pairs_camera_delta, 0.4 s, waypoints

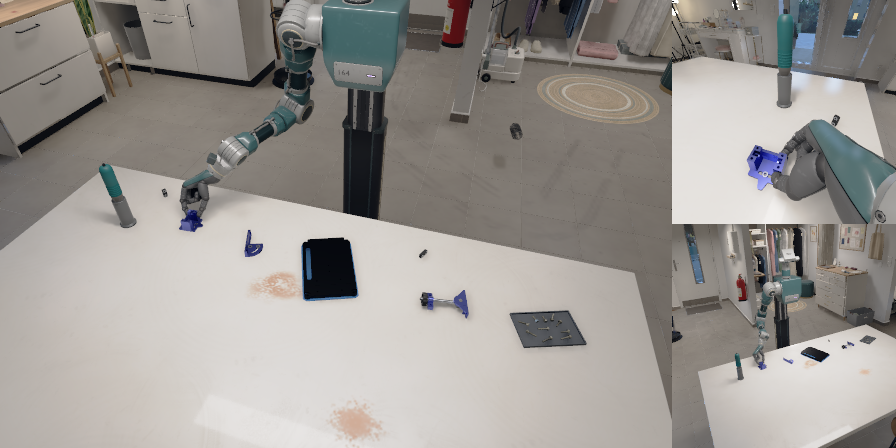R -436 -36 1330, -12 99 12, -98 -14 15, 12, tips 15 28 124, 15 66 125, 7 45 63, -10 43 56, -22 42 51. Base. Camera 886, 0 -75 -66

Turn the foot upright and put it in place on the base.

position x=-1 y=-1 z=-1 rotation rx=+0.0 ry=+0.0 rz=+0.0 grip=+1 thumb thumb_x=+0 thumb_y=-1 thumb_z=+0 index index_x=+0 index_y=+1 index_z=+0 middle middle_x=+0 middle_y=+0 middle_z=+1 ring ring_x=+0 ring_y=+0 ring_z=+0 little little_x=+1 little_y=-1 little_z=+0 | base forward=+0 left=+0 turn_left=+0.0
